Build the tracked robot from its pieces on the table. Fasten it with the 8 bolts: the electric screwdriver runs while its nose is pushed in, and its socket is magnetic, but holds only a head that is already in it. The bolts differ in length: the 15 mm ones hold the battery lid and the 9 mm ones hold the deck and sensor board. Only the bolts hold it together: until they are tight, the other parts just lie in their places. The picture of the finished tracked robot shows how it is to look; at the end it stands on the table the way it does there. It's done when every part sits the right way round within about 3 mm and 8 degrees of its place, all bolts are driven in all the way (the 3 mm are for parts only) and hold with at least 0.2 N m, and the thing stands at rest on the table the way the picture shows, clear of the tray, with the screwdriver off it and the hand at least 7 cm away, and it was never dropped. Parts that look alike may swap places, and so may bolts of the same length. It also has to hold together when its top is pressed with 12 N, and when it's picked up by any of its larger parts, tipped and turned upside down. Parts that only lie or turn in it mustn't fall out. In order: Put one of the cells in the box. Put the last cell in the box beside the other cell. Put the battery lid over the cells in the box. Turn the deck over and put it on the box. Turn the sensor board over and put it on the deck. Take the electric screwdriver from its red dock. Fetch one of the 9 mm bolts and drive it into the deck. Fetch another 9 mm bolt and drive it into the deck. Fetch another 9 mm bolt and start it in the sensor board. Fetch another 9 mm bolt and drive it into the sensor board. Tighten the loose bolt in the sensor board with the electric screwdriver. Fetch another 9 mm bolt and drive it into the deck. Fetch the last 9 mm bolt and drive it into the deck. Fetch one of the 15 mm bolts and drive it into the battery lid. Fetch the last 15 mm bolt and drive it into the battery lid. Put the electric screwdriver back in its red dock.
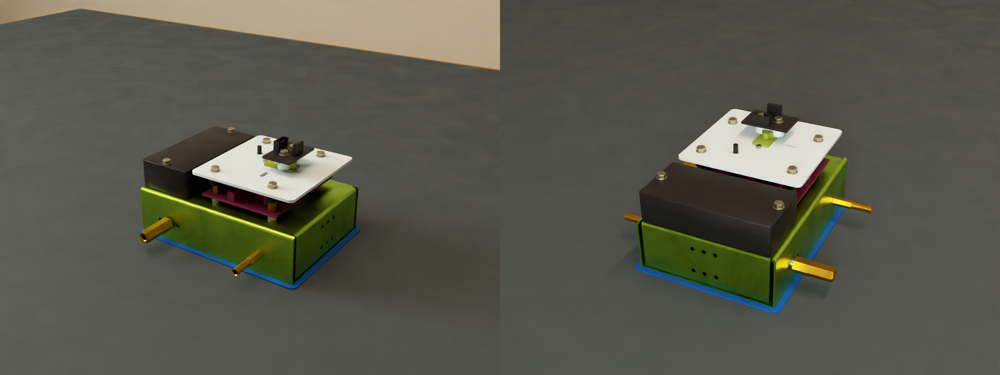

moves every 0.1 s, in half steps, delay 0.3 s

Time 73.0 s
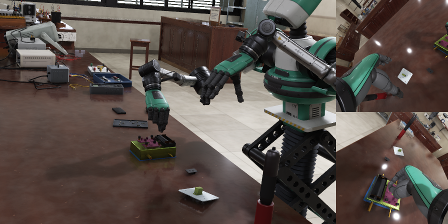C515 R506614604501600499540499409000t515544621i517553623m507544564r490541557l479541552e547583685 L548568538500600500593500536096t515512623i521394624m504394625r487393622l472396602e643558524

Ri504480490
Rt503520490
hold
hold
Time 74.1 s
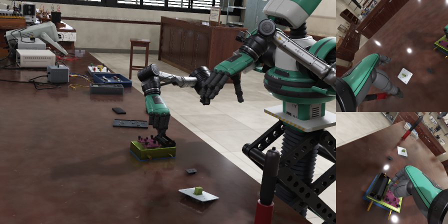C515 R506618603500600500543500410000t515545622i517554623m507545563r490543556l478541551e548584684 L548568538500600500593500536096t515512623i521394624m504394625r487393622l472396602e643558524

R506504503
R508502503t503521490
R510502505
R507504505
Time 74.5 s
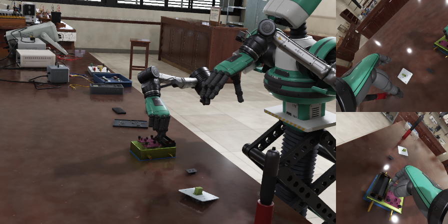C515 R507620603500600500543500410000t515545622i517553624m507545563r490543556l478541551e548584685 L548568538500600500593500536096t515512623i521394624m504394625r487393622l472396602e643558524

R507504505i504478489
R506504503t504521490
R506506503
R507506505
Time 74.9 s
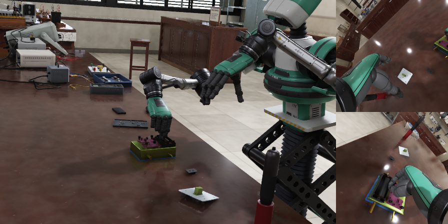C515 R508621604500600500543500410000t515545622i517554624m507545563r490543556l478541551e548586686 L548568538500600500593500536096t515512623i521394624m504394625r487393622l472396602e643558524

R500500500
hold
hold
hold
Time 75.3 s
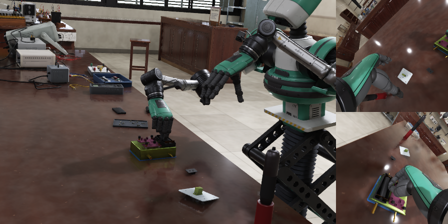C515 R510622605500600500543500410000t515545622i517554624m507545563r490543556l478541551e549587687 L548568538500600500593500536096t515512623i521394624m504394625r487393622l472396602e643558524

hold
hold
hold
R500500500
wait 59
R500492500
R500482500
R501476501499494499500t503517492i503481491m500500502r500500501l500500501
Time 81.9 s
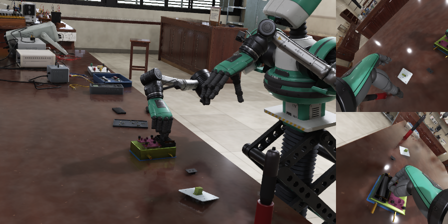C515 R509622604500600500543500410000t515545622i517554624m507545563r490543556l478541551e549586687 L548568538500600500593500536096t515512623i521394624m504394625r487393622l472396602e643558524

R503480503499486499500t501505498i501491497m499499505r500499503l501499503
R506488503500478500500t501491502i499504501m499499509r500499506l501498507
R506496503500472500500t500491502m500499505r500498508l500498505
R505500506500468500500t500488501i498509501l500499503
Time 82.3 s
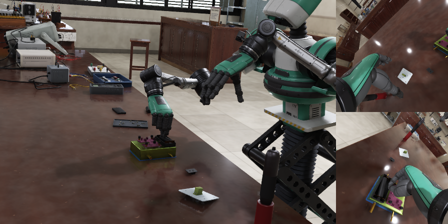C515 R509618605501600500545499411000t515545622i517554624m507545564r490543556l478541551e548585686 L548568538500600500593500536096t515512623i521394624m504394625r487393622l472396602e643558524

R507498507500468500500t500496501i499504501m500500502r500498503l500500502
R508498506500468500500t500493500i499506500r500500502
R505498506501466499500t500498500i500502500e489468483
R505500506501466499500t500493500i500506500m500500502l501500501
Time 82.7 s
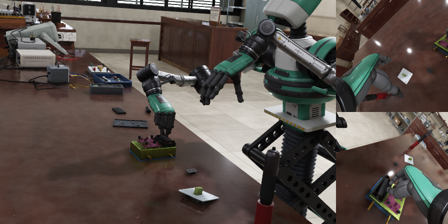C515 R510617606500600499565499424004t515533624i516561625m507543570r490540565l478539557e547581682 L548568538500600500593500536096t515512623i521394624m504394625r487393622l472396602e643558524

R505500506500468500500t500498500i500503500m500500502e494470481
R507502505500474500500t500494500i499506500l500500501
R503504506501480501500t500493500i499507500
R504506504500488500500
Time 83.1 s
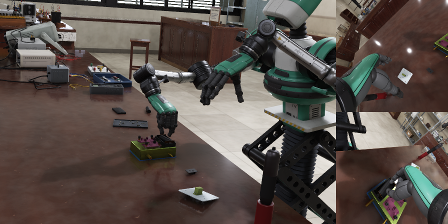C515 R512617607501600500582499442011t515528624i516565625m506543573r490541566l479539559e545575678 L547568538500600500593500536096t515512623i521394624m504394625r487393622l472396602e643558524

hold
R500500500i500501500
hold
hold
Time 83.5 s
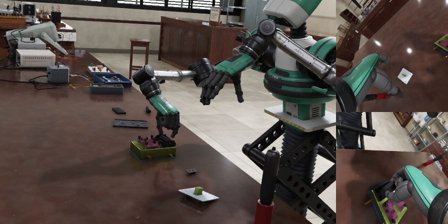C515 R512618607501600500587499450020t515522624i515572625m506543574r490541566l478539559e545573676 L548568538500600500593500536096t515512623i521394624m504394625r487393622l472396602e643558524

R500500500
R500504500
R503508500
R503510500501500501500
R501510501
R500508500
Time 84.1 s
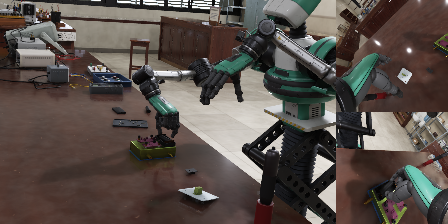C515 R512619607501600500587499450021t515522624i515572625m506543574r490541566l478539559e545573676 L548568538500600500593500536096t515512623i521394624m504394625r487393622l472396602e643558524

R500508500
R500506500
R500500500
Rt501501500
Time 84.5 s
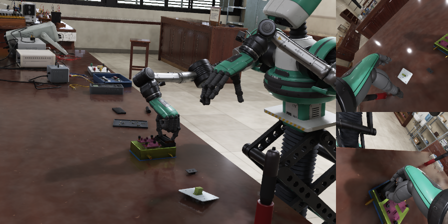C515 R512621607500600500587500450021t515521624i515572625m506543574r490541566l478539559e546574676 L548568538500600500593500536096t515512623i521394624m504394625r487393622l472396602e643558524

R499500501
hold
hold
hold
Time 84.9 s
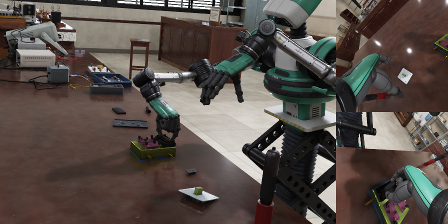C515 R512621607500600500587500450022t515521624i515572625m506543574r490541566l478539559e546574676 L548568538500600500593500536096t515512623i521394624m504394625r487393622l472396602e643558524

hold
R500500500500506500500i500499500
R500500500500512500500
R501500501500514500500
R501500501500514500500
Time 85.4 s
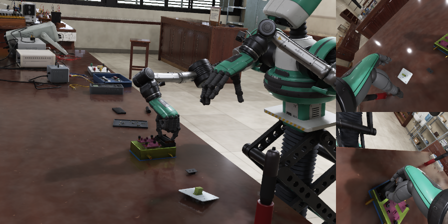C515 R512621607500600500586500449021t515522624i515572625m506543574r490541566l478539559e546574676 L548568538500600500593500536096t515512623i521394624m504394625r487393622l472396602e643558524

R501500501500514500500t503501500
R501500501500514500500
R503500500500514500500
R501500501500516500500t506502500
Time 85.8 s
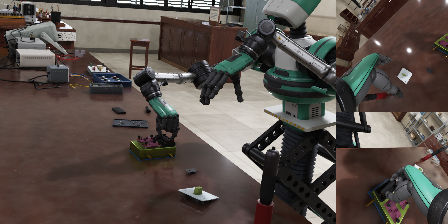C515 R512620607500600500581500442022t513521624i515572625m506543574r490541566l478539559e545576679 L548568538500600500593500536096t515512623i521394624m504394625r487393622l472396602e643558524

R501500501499516499500
R504502502499514499500t507503500
R504502502t508503500
Rt509504500
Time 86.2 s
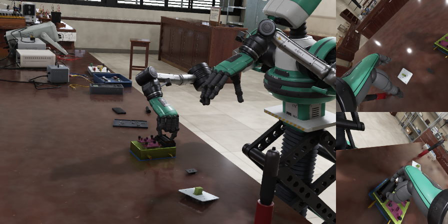C515 R512620607500600500574501433022t512520624i515572625m506543574r490541566l478539559e546579682 L547568538500600500593500536096t515512623i521394624m504394625r487393622l472396602e643558524

Rt510504500
Rt511505500
Rt512505500i499500500
R503498503501498499500t513506500
R504492502501496499500t513506500
R504486502501496499500t513506500
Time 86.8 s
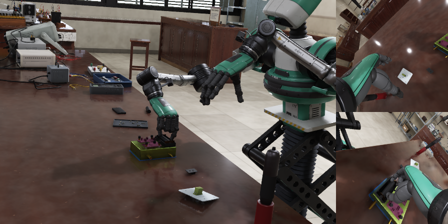C515 R512620607500600500572500430023t511520624i515572625m506543574r490541566l478539559e546580684 L547568538500600500593500536096t515512623i521394624m504394625r487393622l472396602e643558524

R503484503t506503499
R500486500t495498500
R500494500t492496500
Rt493496500
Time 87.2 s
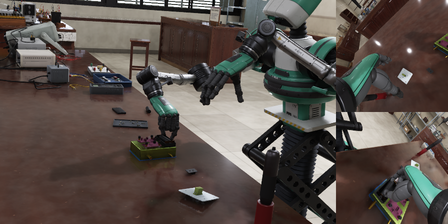C515 R513618608500600501574501432017t524526624i515572625m506543574r490541566l478539559e545579683 L548568538500600500593500536096t515512623i521394624m504394625r487393622l472396602e643558524

Rt496498500
hold
hold
hold
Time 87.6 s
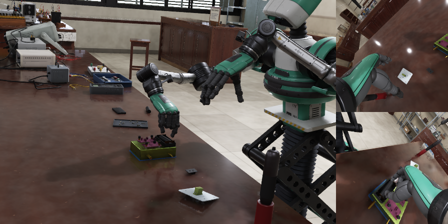C515 R513617607500600501574500432020t517523624i515572625m506543574r490541566l478539559e545579683 L548568538500600500593500536096t515512623i521394624m504394625r487393622l472396602e643558524

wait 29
R500498500500498500500
R500498500500490500500
R497500500500480500500
R499504499500478500500
R499506499500482500500
R500504500500490500500
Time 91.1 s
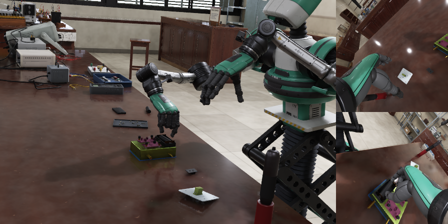C515 R512617608500600501575500434021t515522624i515572625m506543574r490541566l478539559e545578682 L548568538500600500593500536096t515512623i521394624m504394625r487393622l472396602e643558524

hold
hold
hold
hold
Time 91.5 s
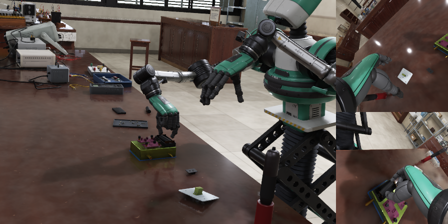C515 R512618607500600500583500445021t515522624i515572625m506543574r490541566l478539559e545575678 L548568538500600500593500536096t515512623i521394624m504394625r487393622l472396602e643558524

R500502500
R500506500
R500510500
R499512501
R499510501
R500510500
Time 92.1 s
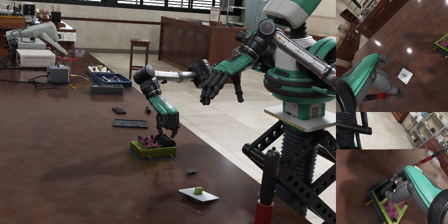C515 R512619607500600500583500445021t515522624i515572625m506543574r490541566l478539559e545575678 L548568538500600500593500536096t515512623i521394624m504394625r487393622l472396602e643558524

R501510501
R500498500i501500500
hold
hold
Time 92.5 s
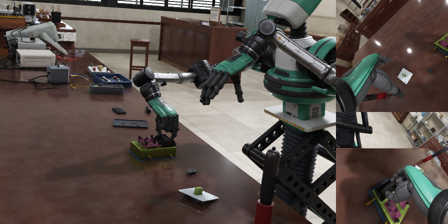C515 R512621607500600500583500445021t514521624i515572625m506543574r490541566l478539559e546576677 L548568538500600500593500536096t515512623i521394624m504394625r487393622l472396602e643558524

hold
hold
Rt501500500
hold
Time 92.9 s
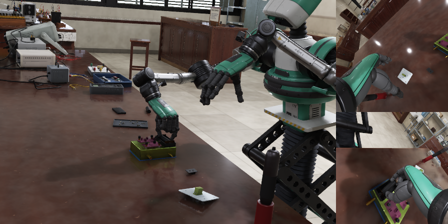C515 R512621607500600500583500445021t514522624i516572625m506543574r490541566l478539559e546576677 L548568538500600500593500536096t515512623i521394624m504394625r487393622l472396602e643558524

hold
R503500500500506500500
R503500500500510500500
R500500500500512500500t502501500
R499500501500512500500i499500500
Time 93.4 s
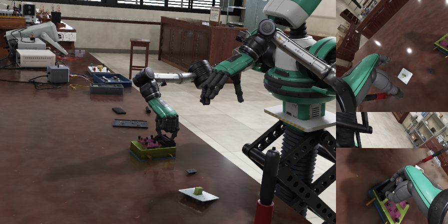C515 R512621607500600500582500443022t514521624i516572625m506543574r490541566l478539559e546576678 L548568538500600500593500536096t515512623i521394624m504394625r487393622l472396602e643558524

R501500501500512500500
R501498501500512500500t503502500
R501498501500512500500
R501500501500512500500t504503500
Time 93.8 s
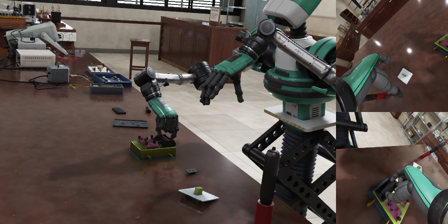C515 R512621607500600500578500437022t513521624i515572625m506543574r490541566l478539559e546577680 L547568538500600500593500536096t515512623i521394624m504394625r487393622l472396602e643558524

R501502501500512500500t505503501
R501500501500510500500
Rt505503500
hold
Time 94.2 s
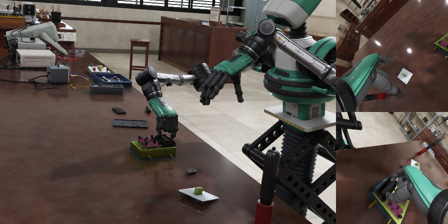C515 R512620607500600500572500431023t512520624i515572625m506543574r490541566l478539559e546579682 L548568538500600500593500536096t515512623i521394624m504394625r487393622l472396602e643558524

hold
Rt500499500
R500500500t498498500
R500494500500496500500t497498500
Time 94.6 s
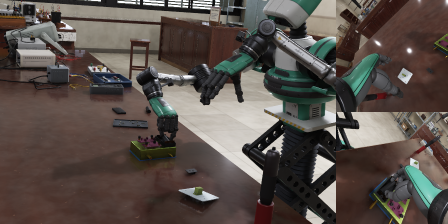C515 R512620607500600500570500429019t518524625i515572625m506543574r490541566l478539559e546581684 L548568538500600500593500536096t515512623i521394624m504394625r487393622l472396602e643558524

R501488501500492500500
R501482501
R500482500
R500486500
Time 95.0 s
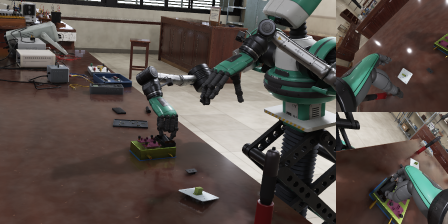C515 R512620607500600500571500430021t516522625i515572625m506543574r490541566l478539559e546580683 L548568538500600500593500536096t515512623i521394624m504394625r487393622l472396602e643558524

R500494500
hold
hold
hold
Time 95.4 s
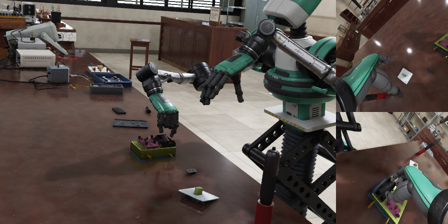C515 R512617607500600500572500431021t515522625i515572625m506543574r490541566l478539559e545579683 L548568538500600500593500536096t515512623i521394624m504394625r487393622l472396602e643558524

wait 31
Rt500502500i500498500
R499500499500506500500t500504499i500497499
R497500497500514500500t501511498i502490498m500500498r500500498l501500498
R495502494500522500500t501518496i502483496m500500497r500500497
R493502493500528500500t502521494i503480494m500500497l501500497
R492502491499530499500t501518494i502483494m500500497r500500497
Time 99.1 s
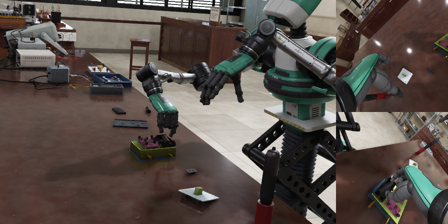C515 R512617607500600501570500429017t515525624i515570625m506543574r490541566l478539559e545579683 L548568538500600500593500536096t515512623i521394624m504394625r487393622l472396602e643558524

R492502491497530500500t501513495i502488496m500500497r500500497l501500498
R493502493499528501500t501510497i501491497m500500497l500500498
R497502494500522500500t502513495i502487495m500500497r500500497l500500498
R499500496500512500500t502515494i502485494m500500497l500500498
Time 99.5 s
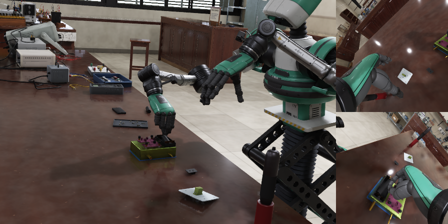C515 R510618605501600500555500416000t516542620i517553621m506543570r490540562l479539556e546582686 L548568538500600500593500536096t515512623i521394624m504394625r487393622l472396602e643558524

Rt502516493i503484493m500500497r500501497l500501498
Rt502517493i503484493m500500497r500501497l500501498
Rt502518492i503483492m500501498l500501498
Rm500501498r500501498
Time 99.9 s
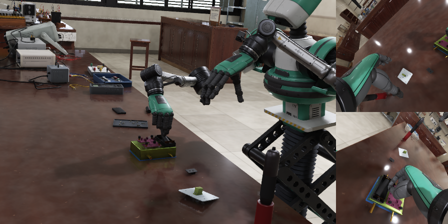C515 R509618604500600500543500410000t516543621i518552622m507544566r490540559l479540554e547584688 L548568538500600500593500536096t515512623i521394624m504394625r487393622l472396602e643558524

R501500501t503519492i504482491m500501499l500501499
R501506501r500501499
R501510501i504481491r500502499
R501512501t503519491
R500512500t503520491
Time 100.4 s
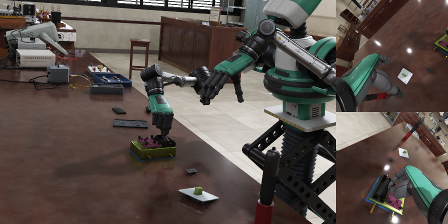C515 R509618604500600500543500410000t516543621i517552623m507545563r490542556l478541551e547584688 L548568538500600500593500536096t515512623i521394624m504394625r487393622l472396602e643558524

R500512500i504480490
R503510500
R506506503
R500498500t503521490i504480490
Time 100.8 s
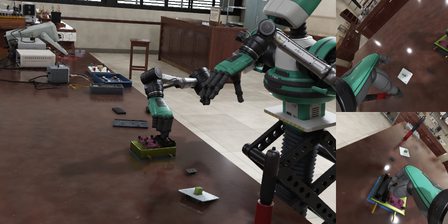C515 R509621605500600500543500410000t515543622i517552623m507545563r490543556l478542551e548585688 L548568538500600500593500536096t515512623i521394624m504394625r487393622l472396602e643558524

R500500500
hold
Ri504479489
hold
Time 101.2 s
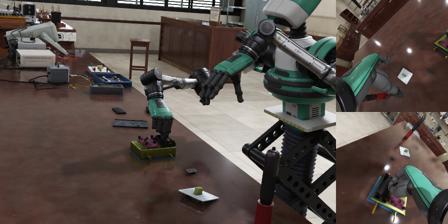C515 R509622604500600500543500410000t515544622i517552623m507545563r490543556l478542551e548585688 L547568538500600500593500536096t515512623i521394624m504394625r487393622l472396602e643558524

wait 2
R501500501
R501500504
R501500507
R501500507
R501500507
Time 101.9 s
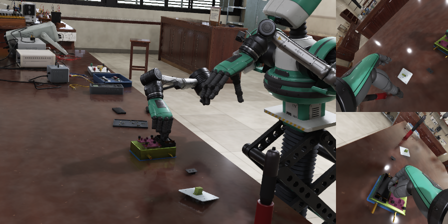C515 R509622605500600500543500410000t515544622i517552623m507545563r490543556l478542551e548585688 L548568538500600500593500536096t515512623i521394624m504394625r487393622l472396602e643558524

R501500507
R501500507
R500500508
hold
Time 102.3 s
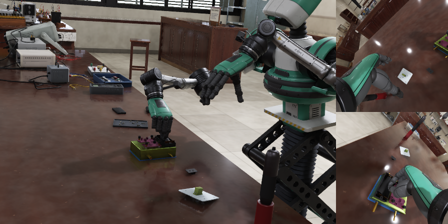C515 R509621606500600500543500410000t515544622i517552623m507545563r490543556l478542551e548585689 L547568538500600500593500536096t515512623i521394624m504394625r487393622l472396602e643558524

R501500507
R501500507
R501502507
hold
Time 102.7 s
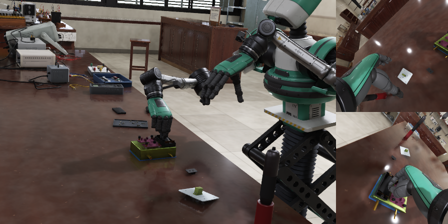C515 R509621607500600500543500410000t515544622i517552623m507545563r490543556l478542551e548586690 L547568538500600500593500536096t515512623i521394624m504394625r487393622l472396602e643558524

hold
hold
hold
hold
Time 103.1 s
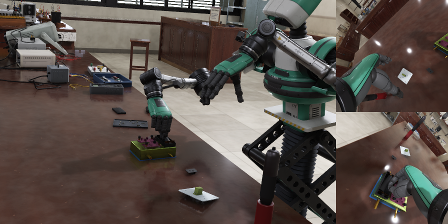C515 R509621607500600500543500410000t515544622i517552623m507545563r490543556l478542551e548586690 L547568538500600500593500536096t515512623i521394624m504394625r487393622l472396602e643558524

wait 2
R500500503
R496500498
R492496497
R493490495
R496484498
R497484500
R499486501
